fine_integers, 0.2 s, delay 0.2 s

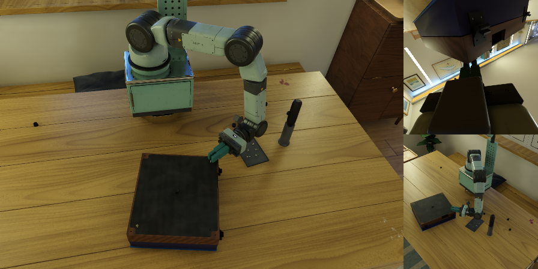R 393 141 114, 52 -85 -3, 85 52 -1, 6. Camera 1063 -76 973, -66 17 -73, 20 98 5
39322,14112,11414,8015,14549,-7964,617

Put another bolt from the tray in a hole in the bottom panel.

39329,14120,11157,8015,14549,-7962,7
